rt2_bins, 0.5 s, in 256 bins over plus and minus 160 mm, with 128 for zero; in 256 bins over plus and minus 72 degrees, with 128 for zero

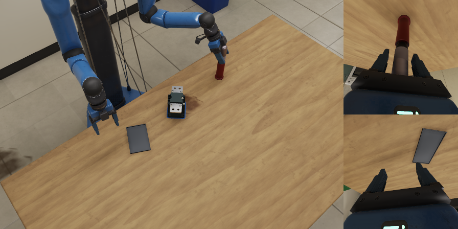R 443 -290 156, 21 -3 -98, 17 98 0, 80. L 461 396 153, 40 24 -88, -50 87 1, 62. Base. Camera 1242 -577 1359, -45 37 -81, 64 77 -1

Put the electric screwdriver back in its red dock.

0 128 128 128 128 128 128 39 117 121 153 128 128 128 87 128 128 128
